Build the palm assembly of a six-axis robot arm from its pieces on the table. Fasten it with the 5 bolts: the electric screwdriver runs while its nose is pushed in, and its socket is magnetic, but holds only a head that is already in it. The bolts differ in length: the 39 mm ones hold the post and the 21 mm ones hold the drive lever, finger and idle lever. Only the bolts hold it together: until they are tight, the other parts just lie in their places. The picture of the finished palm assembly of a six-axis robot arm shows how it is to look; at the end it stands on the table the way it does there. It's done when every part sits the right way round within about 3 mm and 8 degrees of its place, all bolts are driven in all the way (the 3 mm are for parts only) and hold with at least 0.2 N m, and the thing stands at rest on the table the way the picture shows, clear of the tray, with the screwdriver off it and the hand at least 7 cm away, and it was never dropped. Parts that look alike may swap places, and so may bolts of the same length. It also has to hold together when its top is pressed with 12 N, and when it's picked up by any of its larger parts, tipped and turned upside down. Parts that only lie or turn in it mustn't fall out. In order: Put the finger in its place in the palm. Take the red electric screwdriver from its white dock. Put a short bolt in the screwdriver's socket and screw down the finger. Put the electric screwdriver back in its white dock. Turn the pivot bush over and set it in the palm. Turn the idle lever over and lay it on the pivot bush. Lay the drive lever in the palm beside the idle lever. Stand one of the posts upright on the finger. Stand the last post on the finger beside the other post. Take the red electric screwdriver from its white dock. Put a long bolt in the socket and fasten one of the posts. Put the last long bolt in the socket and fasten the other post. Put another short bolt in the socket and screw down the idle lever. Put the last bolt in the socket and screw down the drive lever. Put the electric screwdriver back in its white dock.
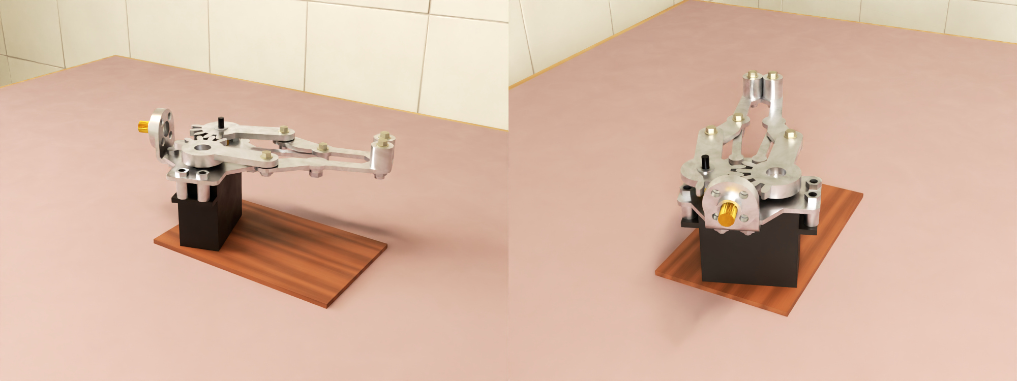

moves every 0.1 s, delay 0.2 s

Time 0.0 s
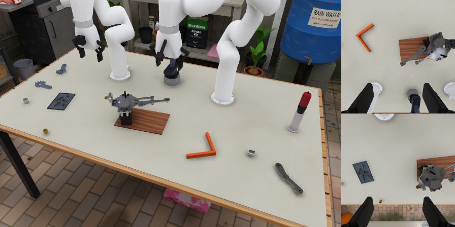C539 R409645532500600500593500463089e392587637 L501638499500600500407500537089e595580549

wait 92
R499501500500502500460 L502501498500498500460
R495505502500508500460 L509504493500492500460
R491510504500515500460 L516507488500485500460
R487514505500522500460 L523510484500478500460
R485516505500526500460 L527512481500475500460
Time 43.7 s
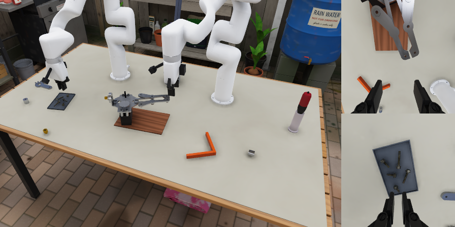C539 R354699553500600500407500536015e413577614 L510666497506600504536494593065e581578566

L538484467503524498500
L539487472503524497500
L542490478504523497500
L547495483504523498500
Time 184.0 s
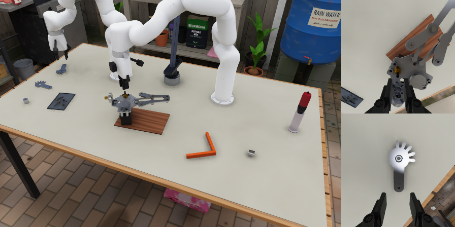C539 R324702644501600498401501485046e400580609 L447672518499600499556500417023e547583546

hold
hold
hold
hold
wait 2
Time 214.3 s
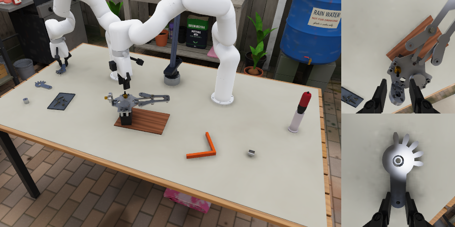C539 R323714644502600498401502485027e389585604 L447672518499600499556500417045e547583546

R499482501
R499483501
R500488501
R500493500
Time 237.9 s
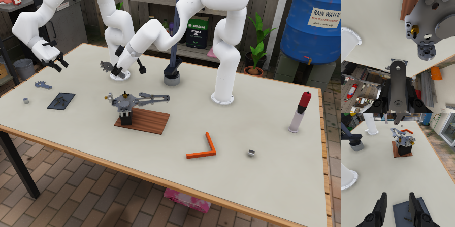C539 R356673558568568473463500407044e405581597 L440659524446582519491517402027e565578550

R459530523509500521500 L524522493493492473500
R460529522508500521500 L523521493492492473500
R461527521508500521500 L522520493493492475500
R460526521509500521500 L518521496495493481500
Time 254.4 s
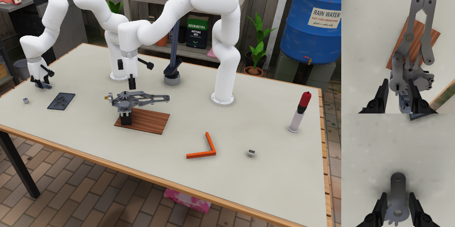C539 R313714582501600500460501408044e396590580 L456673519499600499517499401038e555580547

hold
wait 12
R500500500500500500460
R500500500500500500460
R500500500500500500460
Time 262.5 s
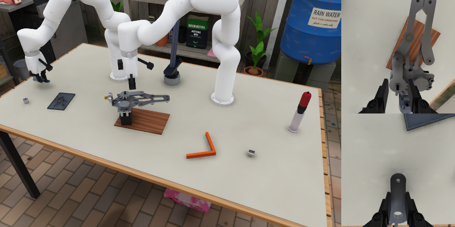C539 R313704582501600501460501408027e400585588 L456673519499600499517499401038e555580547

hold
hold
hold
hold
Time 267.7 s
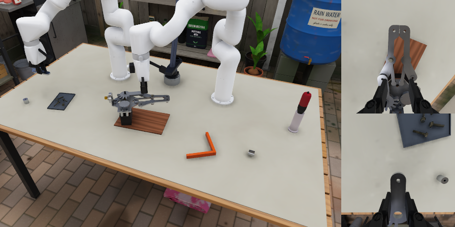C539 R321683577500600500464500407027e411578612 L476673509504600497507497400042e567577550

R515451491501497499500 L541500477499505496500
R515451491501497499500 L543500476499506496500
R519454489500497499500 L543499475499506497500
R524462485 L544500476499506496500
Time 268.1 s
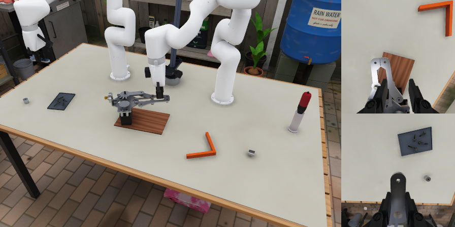C539 R327662574500600500468500405027e417578627 L495673499508600495499495400042e577577553

R531475481501497499500 L544500477499506496500
R538487477 L546499476500506496500
R542498475501497500500 L545499476500505496500
R546502474500497500500 L544500476499505496500e516503505
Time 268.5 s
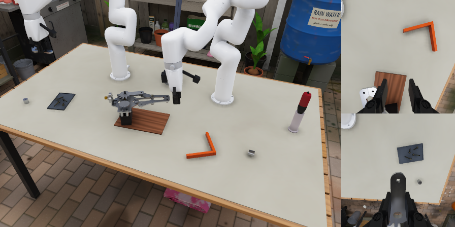C539 R340650566500600500471500404027e422580634 L515673488512599493489494401042e586578557

R547501473500497500500 L545502477499505496500
R547501473500497499500 L545500476499505497500
R547500473500497499500 L546501476499505496500
R545498474499497500500 L543503476499506496500
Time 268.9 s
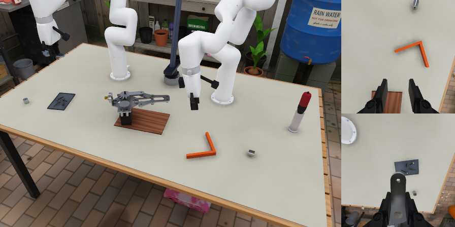C539 R361651554500600501476501403027e424582639 L535673478516598491481494402042e592579559

R545499474500497500500 L540508477500506496500
R546500473500497499500 L538515478500505496500
R544501474500498499500 L534522481499505496500
R545501474500497500500 L537528481499506496500
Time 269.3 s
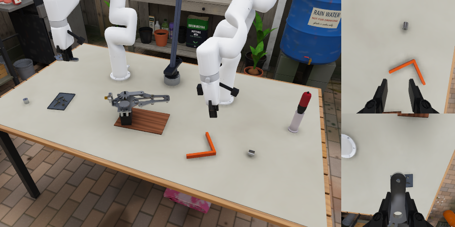C539 R380650543500600501480501402027e424582640 L553676468521597489472496404042e592579559

R545500475500497500500 L538530481500506496500
R542498477499498499500 L537530482500506497500
R545498476499497499500 L537529481499506497500
R548500474500497500500 L538530480499505496500
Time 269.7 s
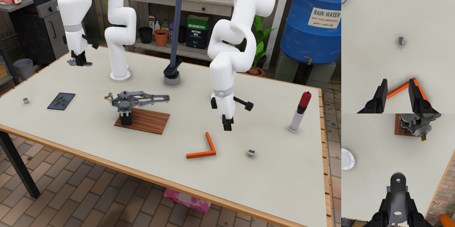C539 R400650532500600501483501401027e423580636 L569689460525596488464498407042e585578553

R548501473500497500500 L535528480499506496500
R548501471500497500500 L535528481499505497500
R543500473500497500500 L526522484499504498500
R543500473499497499500 L518515490499503498500
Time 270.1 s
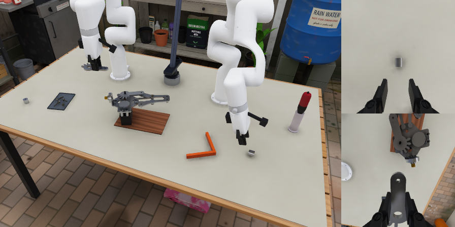C539 R421651521500600501488501401027e423578626 L585701451529595486456500410042e575578539

R541503475499497500500 L509507494
R539513477500497500500 L503503497
R536523480500498500500
R532531482500498500500
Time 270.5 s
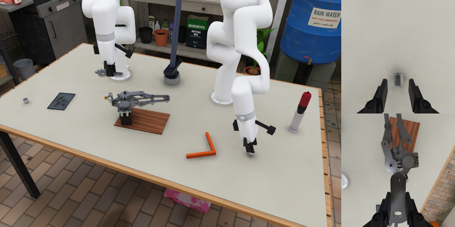C539 R439653509500600501493501400027e424577614 L590705448530594484454500411042e571580534

R529533482499497500500 L500500500
R527534483499497500500
R523532487
R515529492499499500500
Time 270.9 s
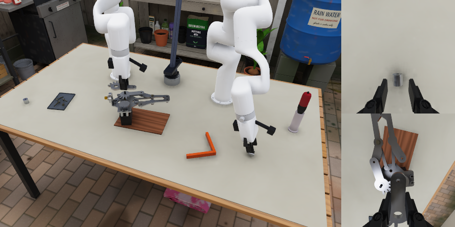C539 R453667502500600501496501400027e426578601 L590705448530594484454500411042e571580534

R506524496
R501515499
R500507501
hold
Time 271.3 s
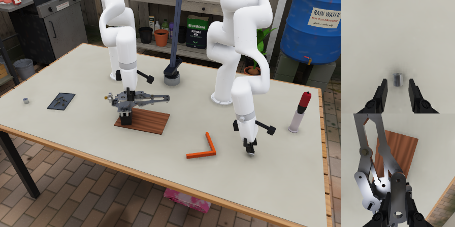C539 R457677500499600501497501400027e427580595 L590705448530594484454500411042e571580534

hold
hold
hold
hold
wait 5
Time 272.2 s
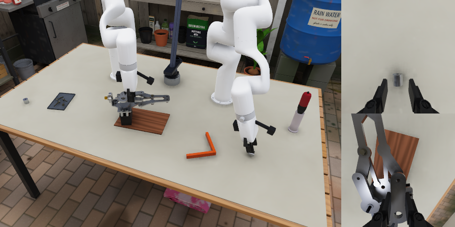C539 R457678500500600500497500400027e427579595 L590705448530594484454500411042e571580534

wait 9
R500501500
R501503500
R501504500500500499500
R501504501
R500504500
R500505500500499500500
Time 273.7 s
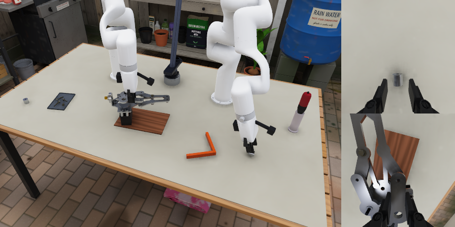C539 R457679500501600500497500400027e427580594 L590705448530594484454500411042e571580534

R500505500
R500505500
R500504500
R500503500
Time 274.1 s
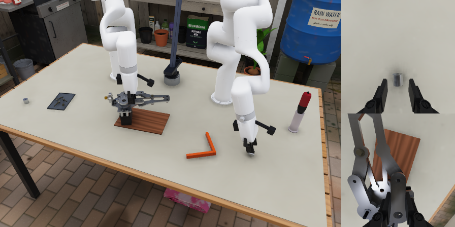C539 R457682500501600500498500400027e427580593 L590705448530594484454500411042e571580534

R500502500
R500502501
R500501501
R500501501
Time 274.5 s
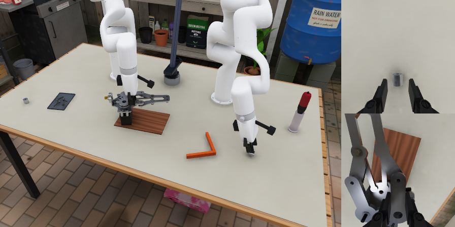C539 R457683500501600500498500400027e427580593 L590705448530594484454500411042e571580534

R499501501
R499502501
R500502500
R500502500
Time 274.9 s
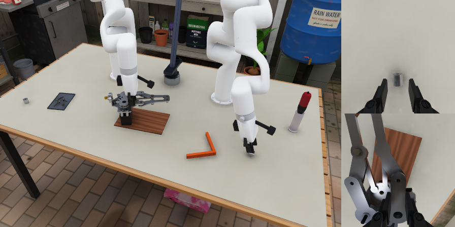C539 R457683500501600500498500400027e427580593 L590705448530594484454500411042e571580534

R500502500
R500502500
R500502500
R500502500
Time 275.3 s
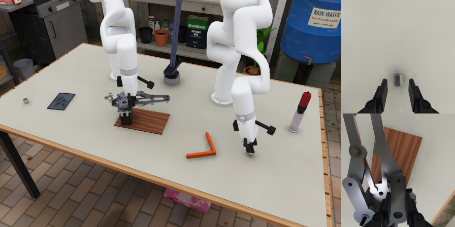C539 R457684500500600500498500400027e427580593 L590705448530594484454500411042e571580534

R500500500
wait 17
R500500500500500500514
R500500500500500500511
hold
hold
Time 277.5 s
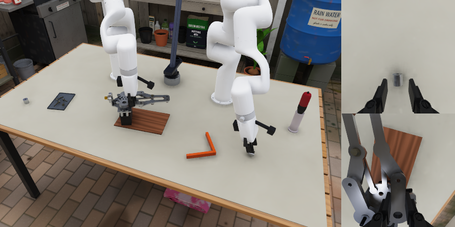C539 R457684500500600500498500400029e427580593 L590705448530594484454500411042e571580534

hold
hold
R500499500
R499495500
R499489499
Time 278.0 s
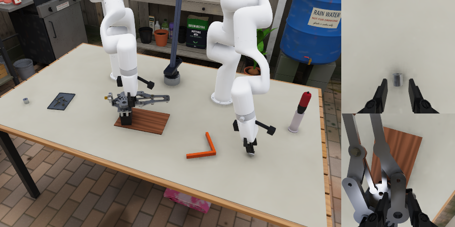C539 R457684500500600500498500400038e427580593 L590705448530594484454500411042e571580534

R500480499
R501473500
R501474500
R500485501
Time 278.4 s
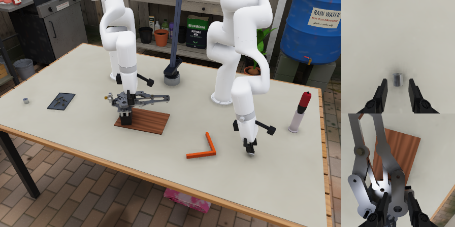C539 R457678500500600500498500400038e427579596 L590705448530594484454500411042e571580534

R499494501
R500497500
hold
hold
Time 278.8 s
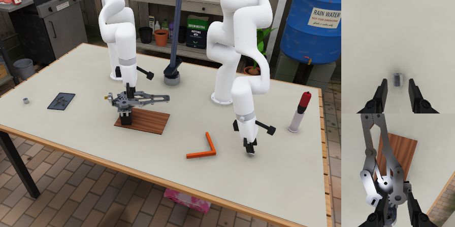C539 R457672500500600500498500400038e426579598 L590705448530594484454500411042e571580534

hold
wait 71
L499505501500499500500
L498513502500497500500
L498517502500496500500
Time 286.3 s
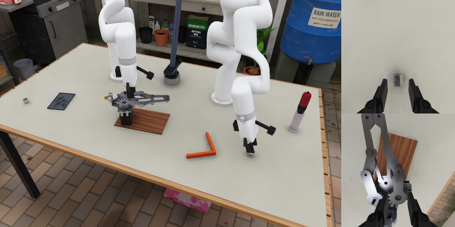C539 R457672500500600500498500400038e426579598 L590706448530594484454500411042e571580533

L500515500
L501510498
L500506499500500500500
L500503500
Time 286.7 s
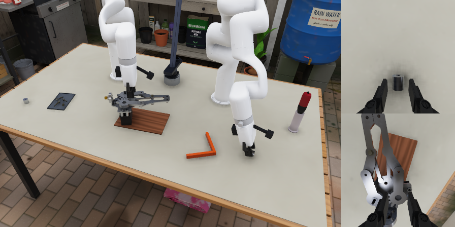C539 R457672500500600500498500400038e426579597 L590712449531594486458500409042e567582527

hold
hold
hold
hold
hold
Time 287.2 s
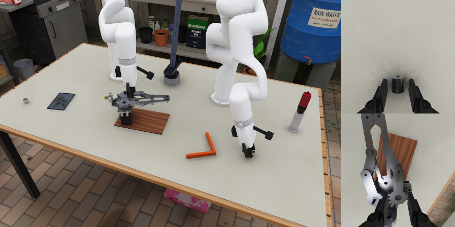C539 R457672500500600500498500400038e426579598 L590713449531594486458500409042e566582527

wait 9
L500500500500500500460
L500500500500500500460
L500500500500500500460
hold
hold
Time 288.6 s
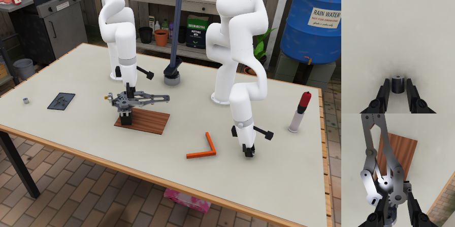C539 R457672500500600500498500400038e426579597 L590713449531594486458500409025e566582527

hold
hold
hold
hold
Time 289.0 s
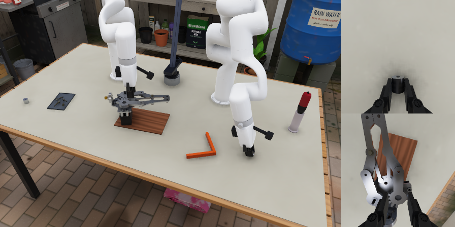C539 R457672500500600500498500400038e426579597 L590713449531594486458500409024e566582527

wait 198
R499500500500500500504
R491498502500502500500 L500493500
R480495505500505500500 L500484500
R468491507500508499500 L497477502501500502500
R461489510500510499500 L491475505503501504500
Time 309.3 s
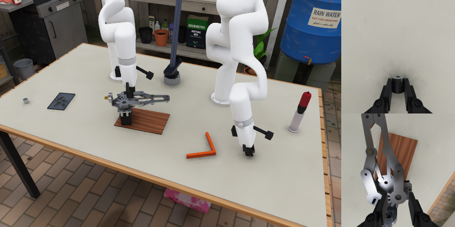C539 R454671501500600500496500400042e426578600 L590711449531594485458500409024e568581530

R452487513500512500500 L479478513507501508500
R451487515501512500500 L467483523512502512500
R450489513501512500500 L458485529514503515500
R449491513501512500500 L453485530516503518500
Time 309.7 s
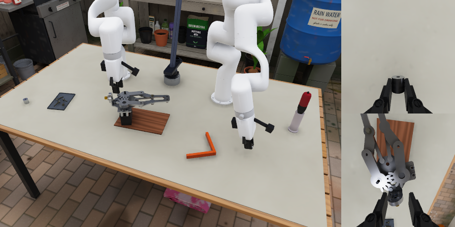C539 R437666506501600500480500402042e423577609 L584701453522597492456502410024e576578541

R452493512500511501500 L452487530516503519500
R452493512500511501500 L452487531515504519500
R453496512501511500500 L455487532514503518500
R451499512500512500500 L456487531514503518500
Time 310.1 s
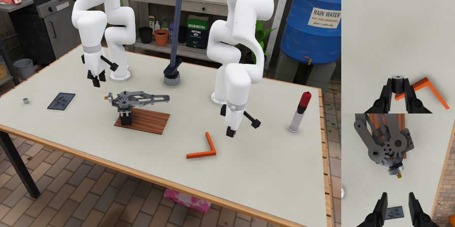C539 R415663511501600500463500407042e422577616 L564695466497599512450509414024e580577547

R451501512500512500500 L458487530513503519500
R450500512500512501500 L458486530513502519500
R451499512500512501500 L457485529513502519500
R452500514500512500500 L453484530514503520500
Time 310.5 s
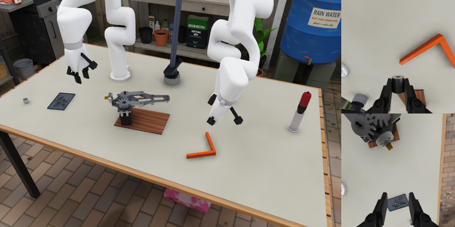C539 R393662516501600500447501415042e421577617 L545690479472591531444511418024e581577548

R450500514500512500500 L453483530514502521500
R450500513501512500500 L456482528512501521500
R451499512500512501500 L457483527511501521500
R454500513500511501500 L457485527511501520500
